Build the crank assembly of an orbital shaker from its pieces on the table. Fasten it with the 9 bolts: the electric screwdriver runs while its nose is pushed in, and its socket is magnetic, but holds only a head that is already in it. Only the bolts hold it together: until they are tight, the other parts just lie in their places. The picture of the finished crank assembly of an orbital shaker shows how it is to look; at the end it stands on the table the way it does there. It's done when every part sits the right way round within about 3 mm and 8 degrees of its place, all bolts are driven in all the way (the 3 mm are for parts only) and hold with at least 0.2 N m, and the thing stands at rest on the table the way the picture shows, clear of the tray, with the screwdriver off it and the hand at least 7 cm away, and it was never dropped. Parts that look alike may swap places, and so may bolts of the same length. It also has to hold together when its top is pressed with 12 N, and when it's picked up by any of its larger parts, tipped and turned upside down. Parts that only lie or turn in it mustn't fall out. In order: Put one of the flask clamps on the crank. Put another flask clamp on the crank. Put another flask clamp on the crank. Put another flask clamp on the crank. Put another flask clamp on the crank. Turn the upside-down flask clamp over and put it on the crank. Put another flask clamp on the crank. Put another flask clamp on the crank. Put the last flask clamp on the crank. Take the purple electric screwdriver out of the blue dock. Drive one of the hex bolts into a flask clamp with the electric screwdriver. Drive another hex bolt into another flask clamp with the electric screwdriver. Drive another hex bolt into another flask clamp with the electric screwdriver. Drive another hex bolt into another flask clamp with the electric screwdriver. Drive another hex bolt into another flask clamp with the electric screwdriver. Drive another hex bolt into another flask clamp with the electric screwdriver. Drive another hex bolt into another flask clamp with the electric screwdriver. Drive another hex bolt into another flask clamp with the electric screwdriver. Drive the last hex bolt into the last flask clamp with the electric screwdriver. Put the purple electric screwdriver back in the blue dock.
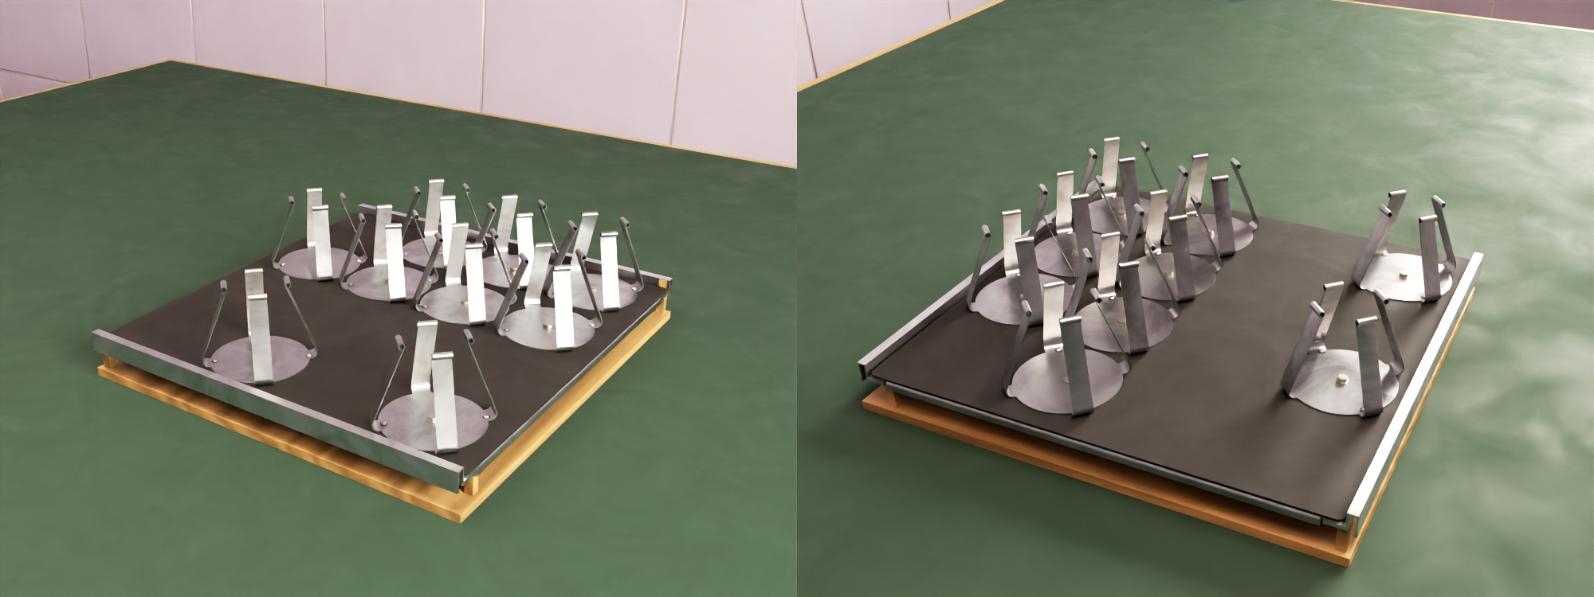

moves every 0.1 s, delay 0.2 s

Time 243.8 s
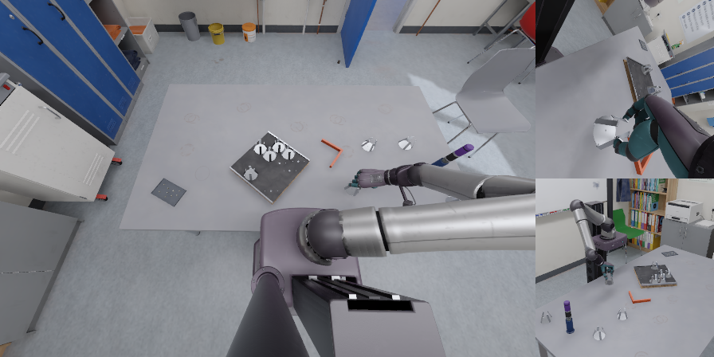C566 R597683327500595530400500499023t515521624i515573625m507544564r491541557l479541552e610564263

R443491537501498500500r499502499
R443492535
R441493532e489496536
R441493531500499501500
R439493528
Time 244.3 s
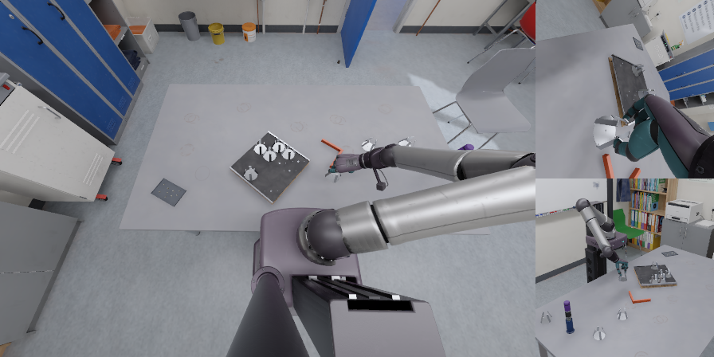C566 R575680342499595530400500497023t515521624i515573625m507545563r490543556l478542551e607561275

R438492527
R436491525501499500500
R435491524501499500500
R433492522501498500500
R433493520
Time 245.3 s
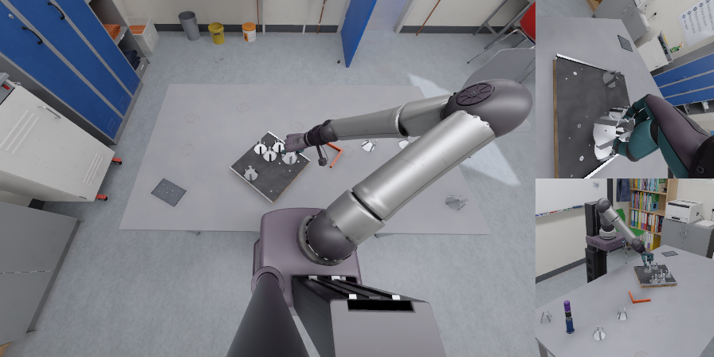C566 R524674363498595530400500495023t515521624i515573625m507545563r490543556l478542551e591558307

R487535502
R495533500500500500500
R499525499
R500514498
hold
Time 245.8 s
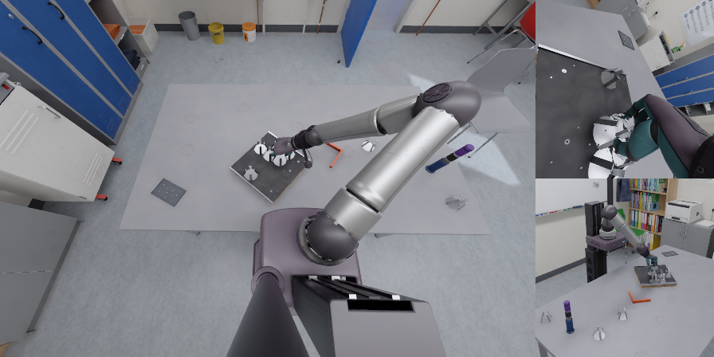C566 R515686365498595530400499494023t515521624i515573625m507545563r490543556l478542551e589568319

hold
R500500499
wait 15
R500500499
R501502499
R502504499500500501500
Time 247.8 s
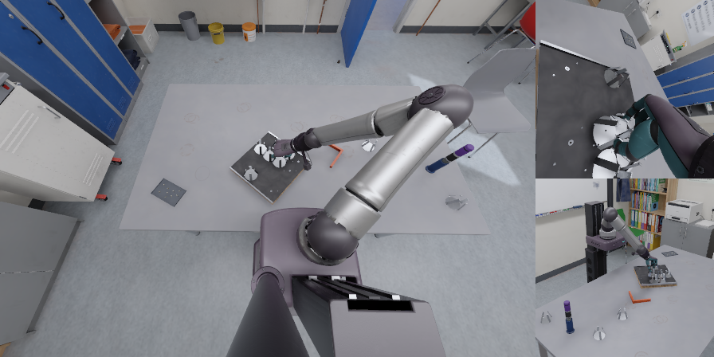C566 R515688365498595530400499494023t515521624i515573625m507545563r490543556l478542551e590571321

R503506499500500502500
R503507499
R502507499
R501506499
hold
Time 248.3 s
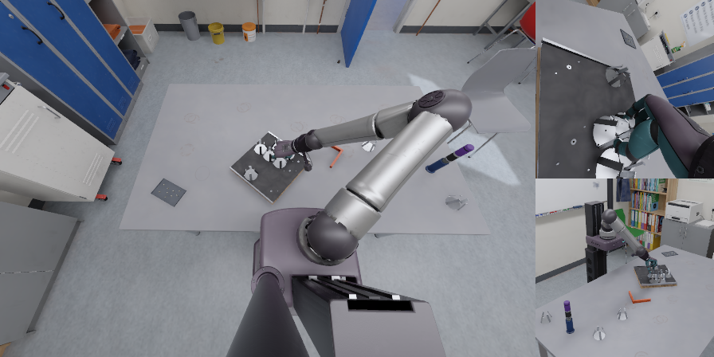C566 R516690365496595530400498494023t515521624i515573625m507545563r490543556l478542551e592574321

hold
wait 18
R500500500t500506499i501493499
Rt500501500i500499500
Rt500498500i500502500
R500500499t500496500i500504500
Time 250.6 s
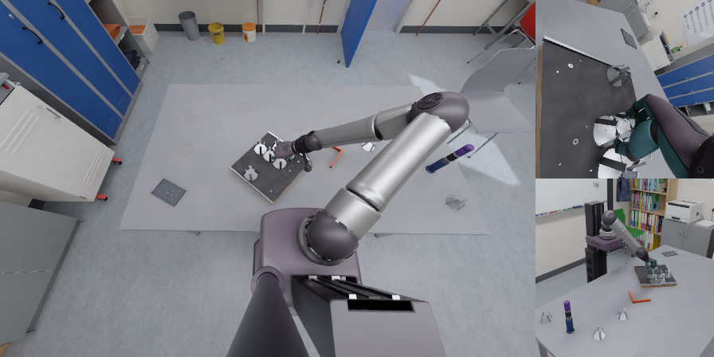C566 R516692365496595530400498494023t515521624i515573625m507545563r490543556l478542551e592575321

Rt500492500i500508500m500499502r500499501l500499501
Rt500487501i500513500m500499506r500499502
Rt500490501i500509500m500498507r500498506l501498505
Rm500499507r500499504l500499503
Rm500500506l501499506
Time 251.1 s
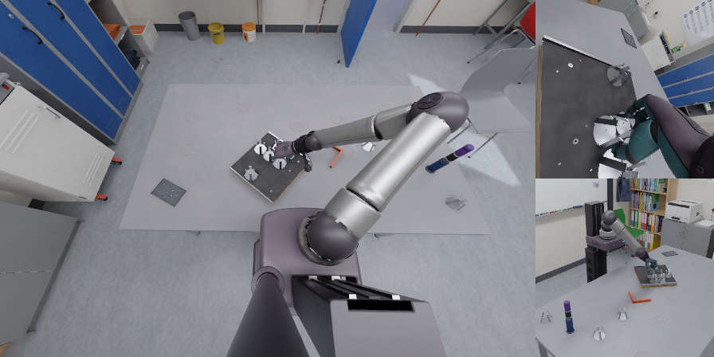C566 R516692365496595530400498494039t515510624i515584626m507544566r490542557l478541552e592575322

Rr500498503
Rr500498503l501499504
Rr500499503l500500502
Rm500500501l500500501
Rr500501502
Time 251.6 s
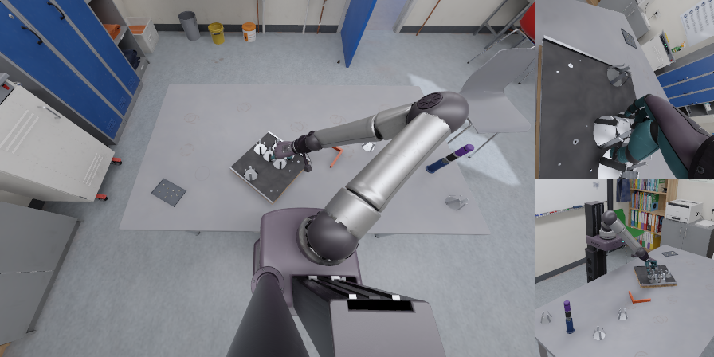C566 R516692365496595530400498494043t515507625i515586625m507544573r490539564l479539559e592575322

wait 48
R500495499
R500488499
R500477498
R500466498
R500463499e490467483
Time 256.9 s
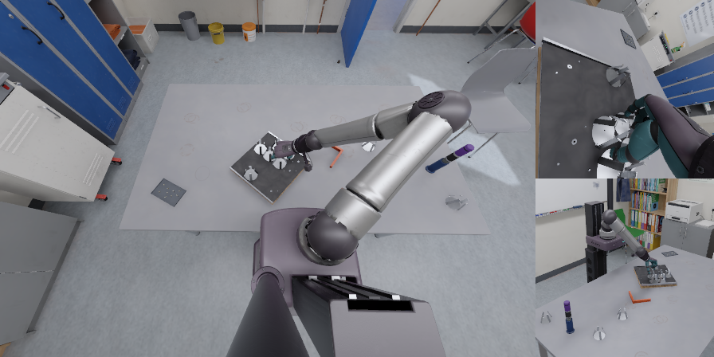C566 R516690365496595530400498494043t515507625i515586625m507543574r490540565l479539559e592574321

R500467499
R500477499
hold
hold
hold
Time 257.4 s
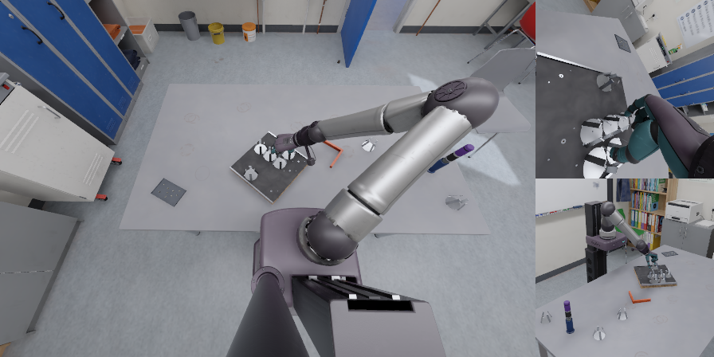C566 R516677365496595530400498494043t515507625i515586625m507543574r490540565l479539559e589563315

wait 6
B500497500
B500488500
B500476500
B501463500
B501452500
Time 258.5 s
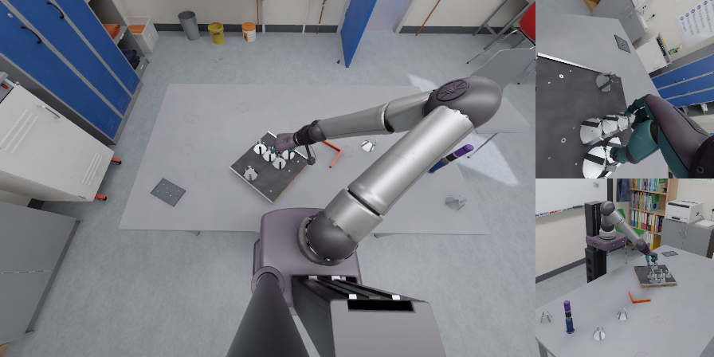C566 R516677365496595530400498494043t515507625i515586625m507543574r490540565l479539559e590562314

B501443500
B501437500
R500499499 B501434500
B501435500
B501437500
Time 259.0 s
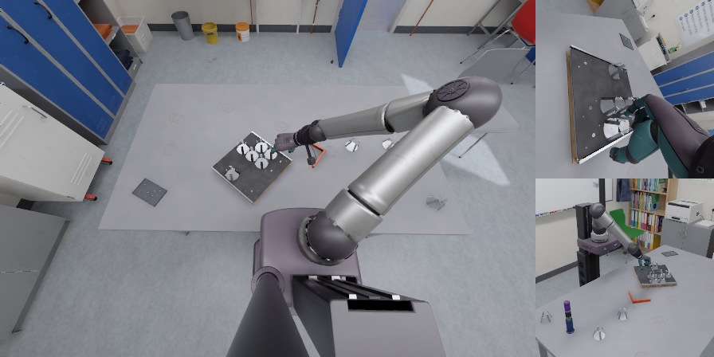C566 R516677365496595530400498494043t515507625i515586625m507543574r490540565l479539559e589562314

B501442500
B501450500
B501461500
B501472500
B500485500
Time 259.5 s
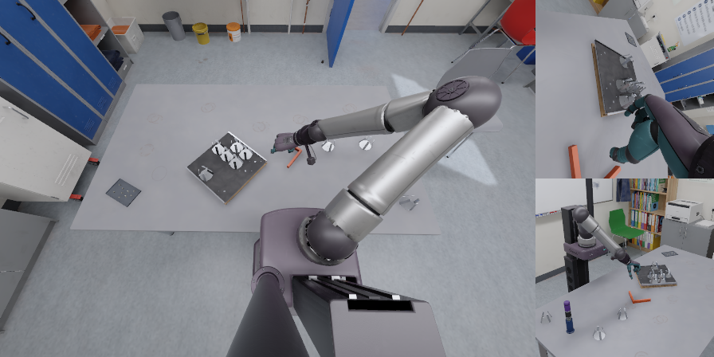C566 R515677365496595530400497494043t515507625i515586625m507543574r490540565l479539559e588562314

hold
hold
hold
hold
hold
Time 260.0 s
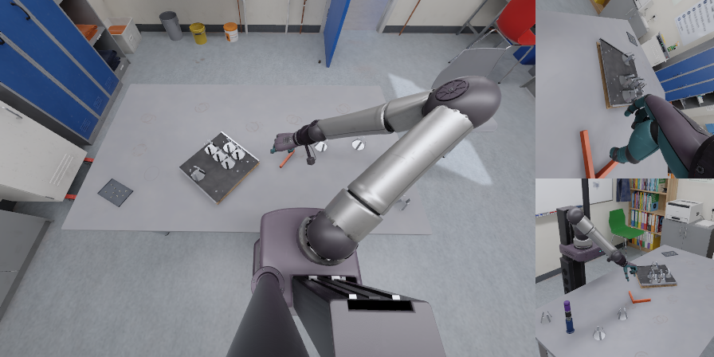C566 R515677365496595530400498494043t515507625i515586625m507543574r490540565l479539559e589562315

hold
hold
hold
hold
hold
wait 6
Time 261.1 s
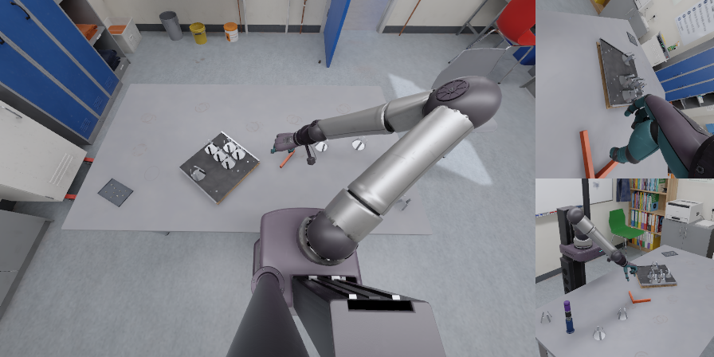C566 R516677365496595530400498494043t515507625i515586625m507543574r490540565l479539559e589562314

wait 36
R502499500500503500500
R505499503499508500500
R511499506498517500500
R516500509497527500500t500498500
R521500511497534500500t500503500i500495500m500500499
R524500513497539501500t501508500i501491500m500500497r500500497l500500498
R526500514497540501500t501510500i501489500l501500497
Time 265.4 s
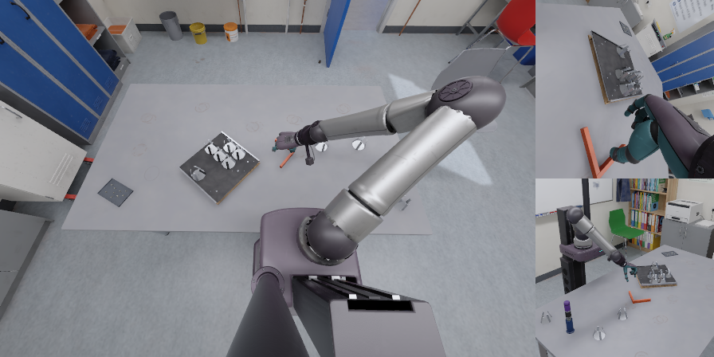C566 R519677367501596529400498509043t515507625i515586625m507543574r490540565l479539559e589561313

R527500513497541502500t500498500i500505500m500500501r500500501l500500501
R527500513497541502500r500500502l500500502e503500497
R526499513497541502500l500500502e502501499
R526499514497541502500r500500501
R527500513497541502500
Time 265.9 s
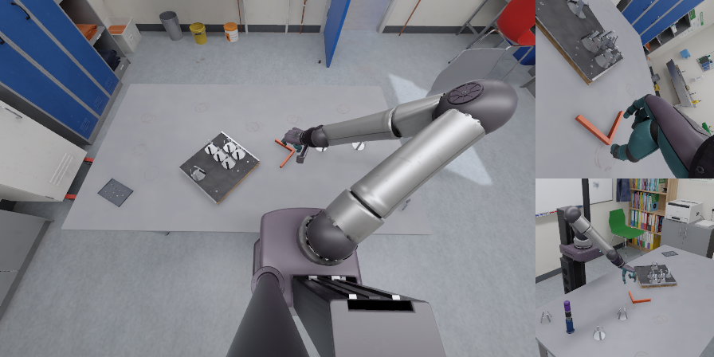C566 R529677372512597520421498561039t515510625i515584626m507543573r490540565l479539559e591560310

R527500513498541503500e499504506
R527500514498541503500
R527499515499541503500e498506509
R527499515499541503500
R528500514500541504500
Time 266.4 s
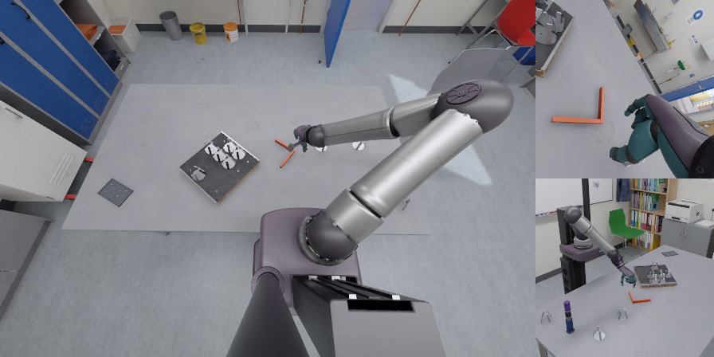C566 R540677378516598507467499594043t515507625i515587625m507544574r490540566l479539559e591561312

R528499514500541504500e496508512
R528500514501541503500
R528500513501541503500
R528500513501541503500
R528500513502541503500e496512513
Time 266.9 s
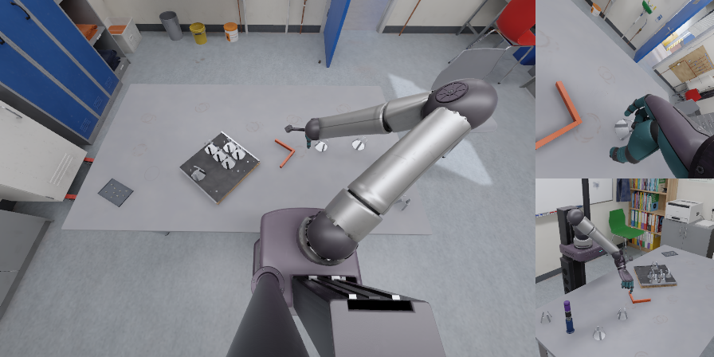C566 R551678384512599498525499597043t515507625i515587625m507544574r490540566l479539559e589564316

R528500514502541503500
R528500514503541503500
R528499514503541502500
R527500513503541502500
R527500512503540501500e496518515
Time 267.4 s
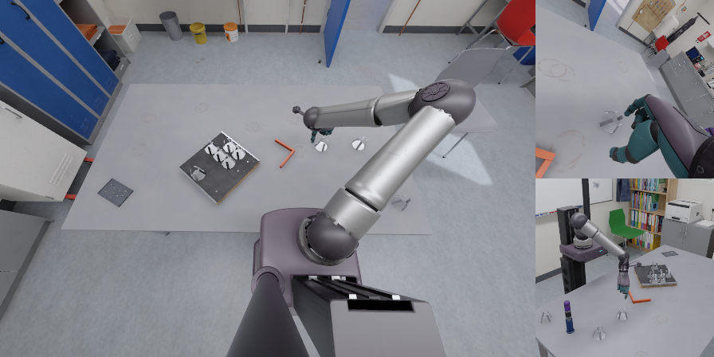C566 R563678389504600496574500567043t515507625i515587625m507544574r490540566l479539559e587569321

R526500512503539501500
R523499509503533501500
R517499507503526501500
R510499504502516500500
hold
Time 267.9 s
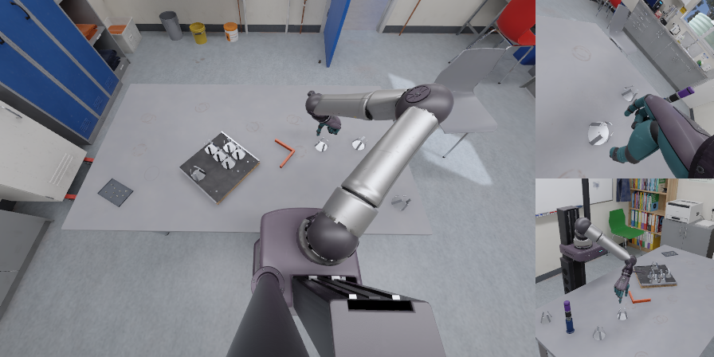C566 R573678395500600499598500518043t515507625i515587625m507544574r490540566l479539559e586575327

hold
hold
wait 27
R500502500498500500500
R500507500495500500500
R500516502490500499500
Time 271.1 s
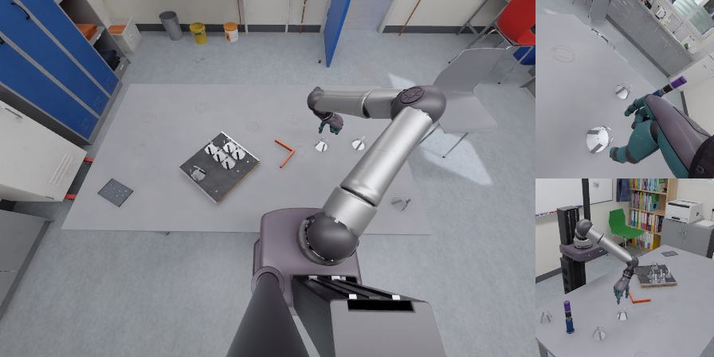C566 R576678396500600500600500504043t515507625i515587625m507544574r490540566l479539559e585577328

R500525502484500499500
R499534502480500499500
R499538502480500499500
R499538501484500499500
R499534500489500499500
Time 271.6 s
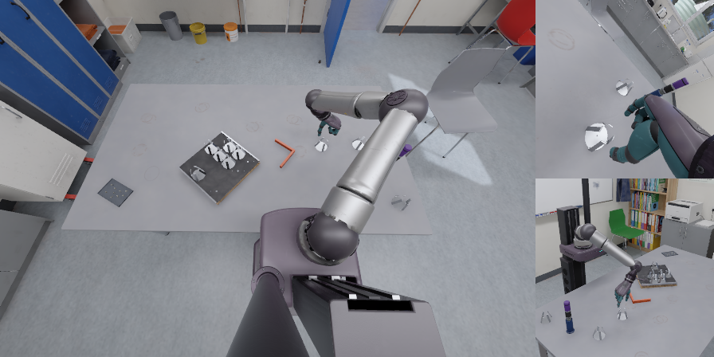C566 R576685397501599485600500504043t515507625i515587625m507544574r490540566l479539559e582585334

R500527499
R500519499
hold
R500505499
R500501500500500500500
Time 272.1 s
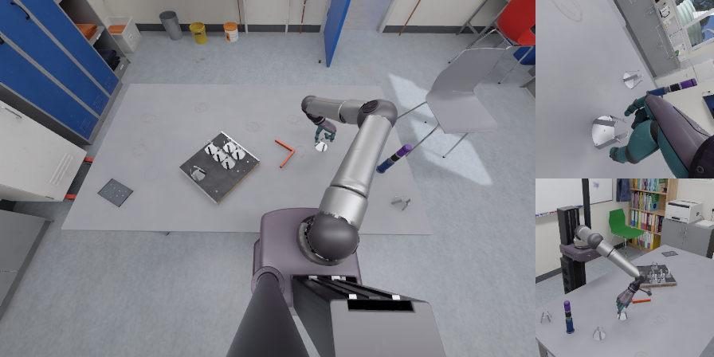C566 R576698396502595470600500504043t515507625i515587625m507544574r490540566l479539559e577598341

hold
hold
hold
hold
hold
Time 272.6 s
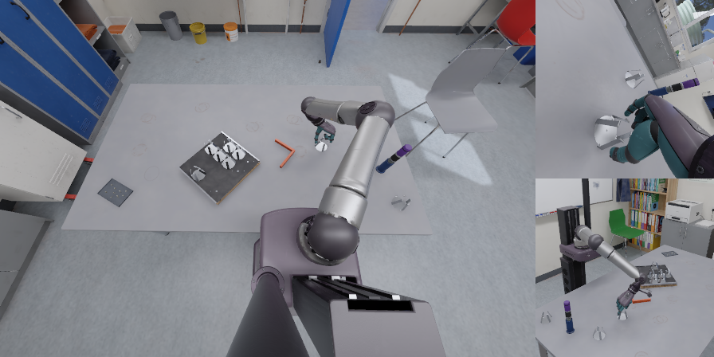C566 R576699396502595469600500504043t515507625i515587625m507544574r490540566l479539559e576599341

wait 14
Rt500499500i500499500
Rt500510500i500488500
hold
Ri500488500
Rt500509500
Rt500509500i500495500
Rt500499499
Rt501503499i501492499m500500498r500501498l500500498
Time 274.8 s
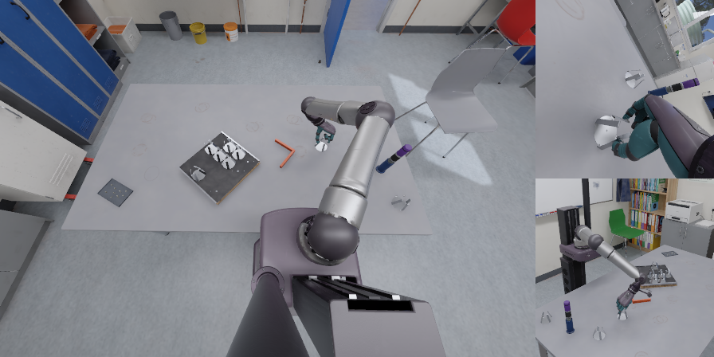C566 R576699396502595469600500504027t515517625i515575626m507544574r490540566l479539559e576599341

Rt501507498i502487497m500500497r500500497
R500495499i501489498m500500497l501500497
R500489499t501513498i501487498m500500497r500500497
R496481498500496500500i501489498m500500497r500500497l501501498
R491474497500491500500t501513498i501489498m500500497l500500498
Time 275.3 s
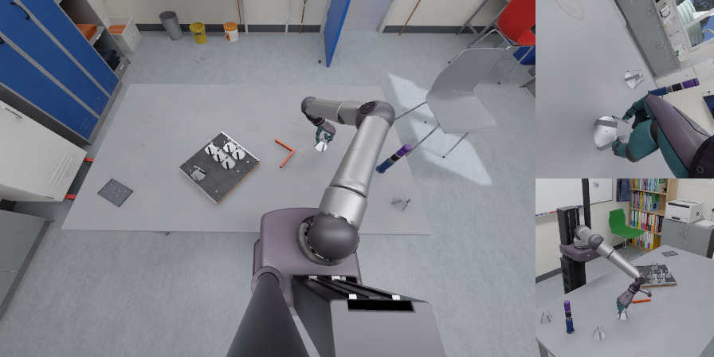C566 R576699396502595469600500504026t515516624i515571625m507544571r490540563l479539557e576599341

R480474494500482500500m500500497r500500497l500500498
R469478491500474500500m500500497l500500498
R460485488500467500500m500500497r500501497l500501498e498473493
R456489487500462500500m500500497l500501498
R454491486500460500500r500501498l500501498
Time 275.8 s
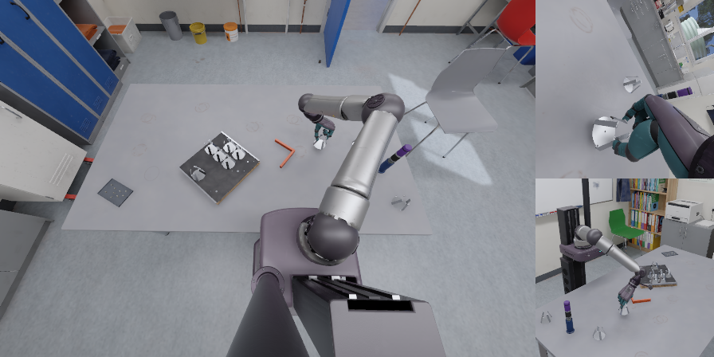C566 R571691395507595470598500520023t515518624i515570625m507544567r490540560l479540554e576590339

R453491485500460500500m500501498r500501498
R452491484500460501500l500501499
R453491484500460501500r500501499l500501499
R453491484500460501500t500512498r500502499e496482493
R453491484500460500500
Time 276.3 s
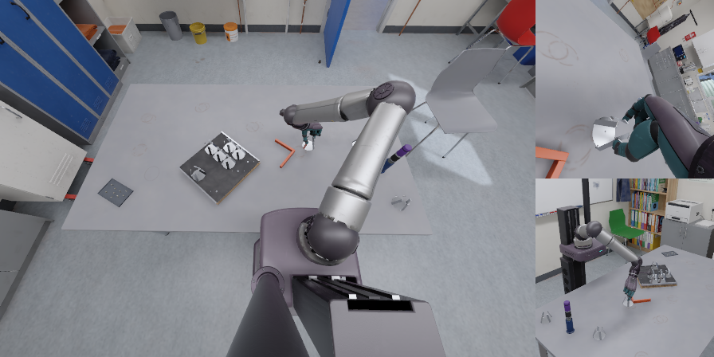C566 R553687390522595478573499568024t515518624i515570625m507544563r490541557l478541551e574579336

R454491484500460500500
R454491485500459500500
R454491485500459500500e499487493
R454491485500459501500
R455491484500460501500
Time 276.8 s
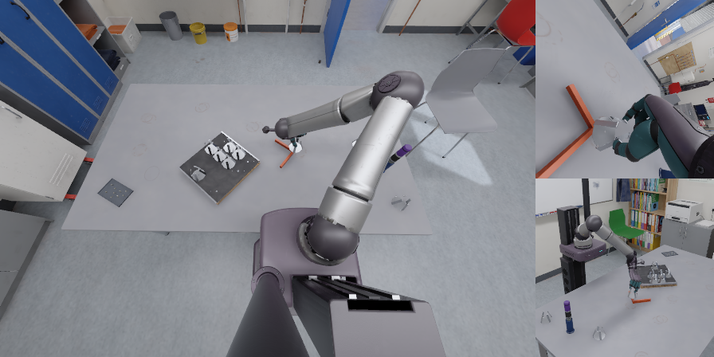C566 R534683385530595493525500597024t515518624i515570625m507545563r490543556l478542551e572572334

R456491484500460501500e502491493
R456492483500460500500
R456492484500460500500
R456493484500460501500i502488497e500494496
R456493484500460501500
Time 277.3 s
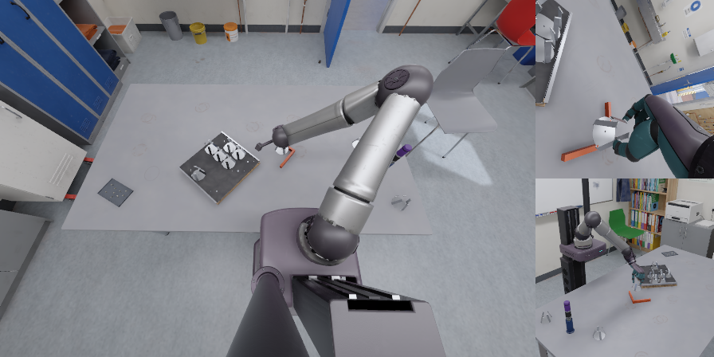C566 R516680380529595510468500595024t515519624i515570625m507545563r490543556l478542551e572567331

R457493484500459501500
R457491485500459501500e492491497
R457491486500459501500i501489498
R457492486500460501500
R457493486500460501500
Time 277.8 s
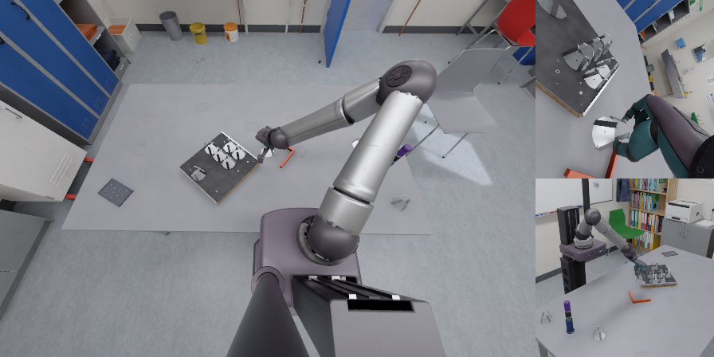C566 R497677375519595524422500562023t515519624i515569625m507545563r490543556l478542551e570564330

R458494486500461501500
R462499487500465501500
R469508489500471500500
R480520492500480500500
R489531496
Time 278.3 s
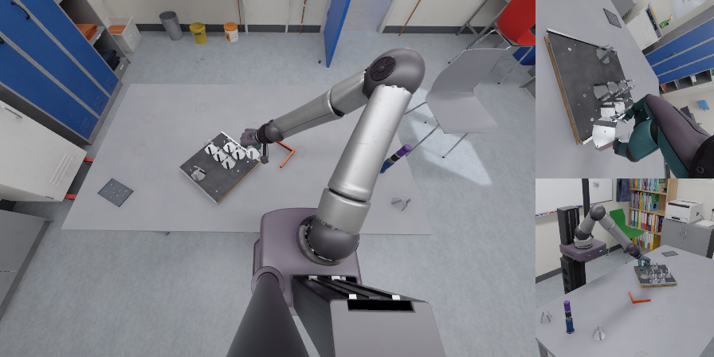C566 R479675370503595531401499512023t515519624i515570625m507545563r490543556l478542551e559559330

R496533498
R500529499t501511498
R501519499
R501510499
hold
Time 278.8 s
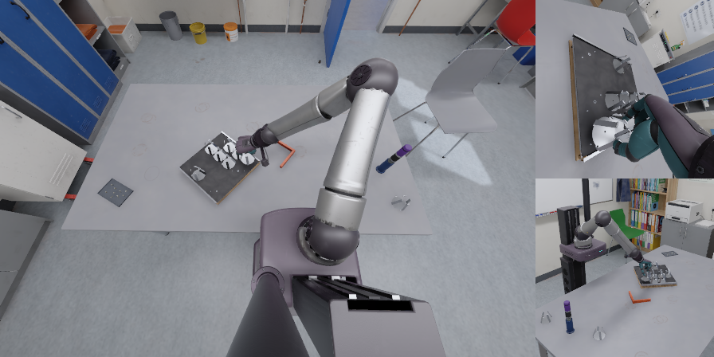C566 R474686368498595531400500494023t515519624i515570625m507545563r490543556l478542551e557569338

hold
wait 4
Rt501511499
hold
hold
hold
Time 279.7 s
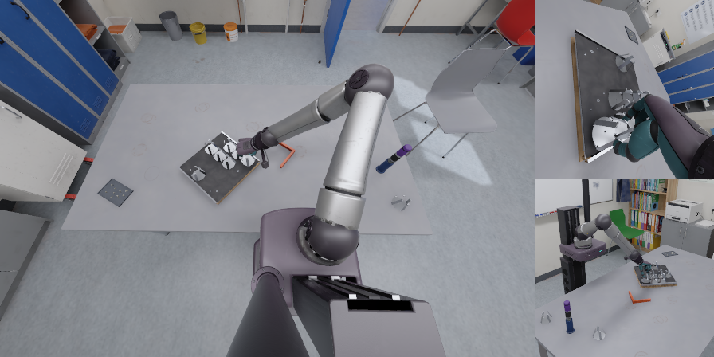C566 R474688368498595531400499494023t515519624i515570625m507545563r490543556l478542551e558572339

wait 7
R501500499
R501501499501499501500
R500504499501499502500
R500506499501500503500
R500506499501500503500
R501505499
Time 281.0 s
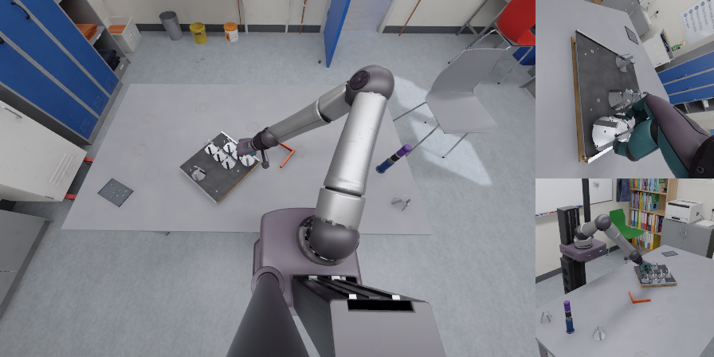C566 R474689368497595531400499494023t515519624i515570625m507545563r490543556l478542551e559574340

R501504499
hold
hold
hold
hold
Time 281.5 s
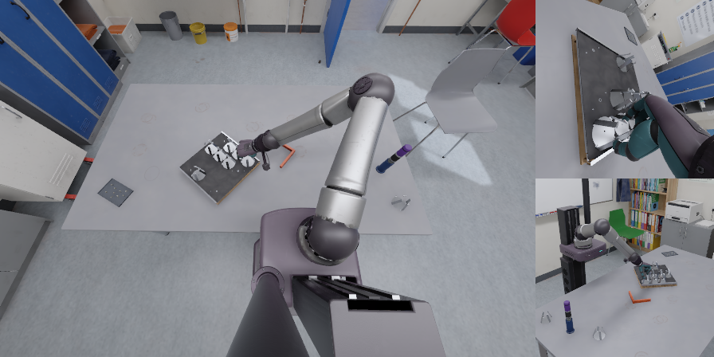C566 R473691368494595532400496494023t515519624i515570625m507545563r490543556l478542551e563579341

hold
hold
hold
Ri502488497
hold
hold
Rt501510498
hold
hold
R501500499t501511498
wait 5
Rt501508499i501491498
Rt500503500i500497500
Rt500499500i500501500
Rt500497500i500503500
Rt500495500i500505500
Rt500485500i500516500m500499505r500498504l500498504
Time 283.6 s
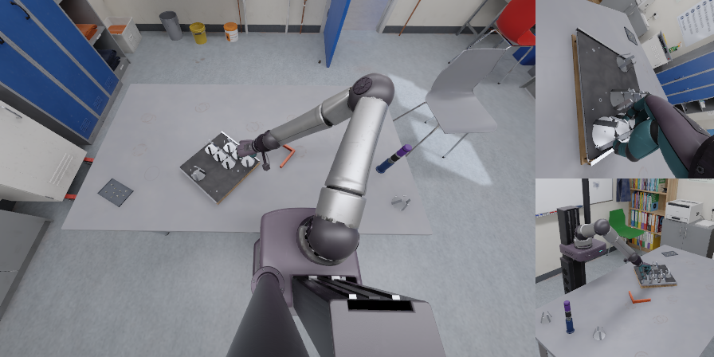C566 R473691368494595532400496494024t515518624i515571626m507545563r490543556l478542551e563579341

Rt500489500m500500506l500499503
Rt500494500i500510500m500500506r500498507l501498506
Ri500502500m499500506l500500503
Rm499499505l500500503
Rr500500502l500500502
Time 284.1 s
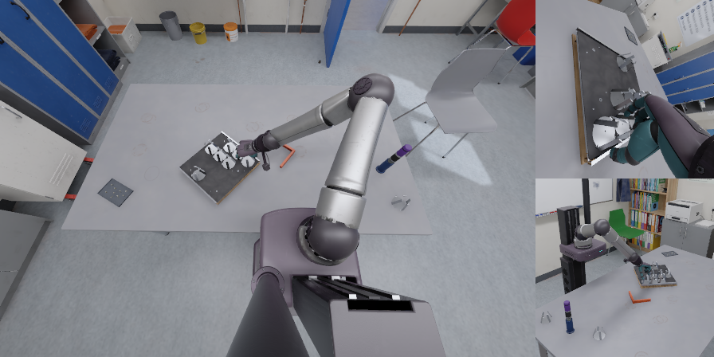C566 R474692368494595532400496494044t515506624i515587626m507544569r490541560l478540554e563579341

Rm500500502r500500503l501499503
hold
hold
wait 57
R501494499
R502487499500501500500
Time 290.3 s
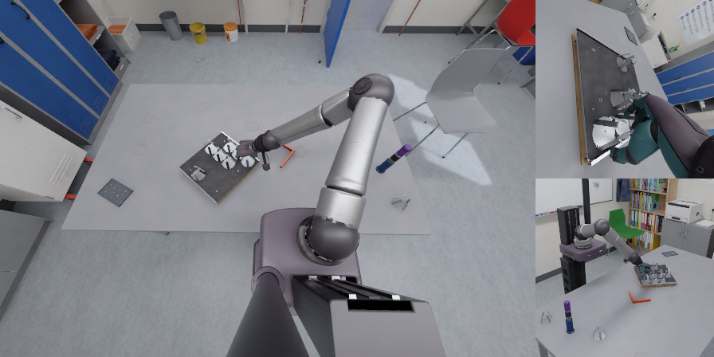C566 R474692368494595532400496494043t515507624i515586626m506544574r490541566l479539560e563579341

R509480501500504500500
R519477503499508500500
R534480507498514500500
R547485510497518500500t500502500
R555492511496522500500t500506500i500496500m500500499r500500499l500500499e538493478
